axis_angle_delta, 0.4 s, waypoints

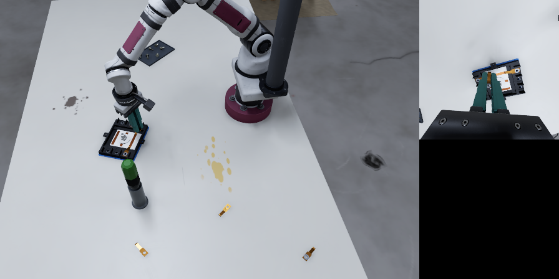R 391 107 835, -6 -6 -100, 70 71 -8, 8. Camera 275 837 1661, -10 -61 -78, -99 15 1

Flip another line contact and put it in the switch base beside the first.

position: 1.9 -1.8 -0.4; rotation: -0.09 -0.04 -0.99 30.5; gripper: 0.0
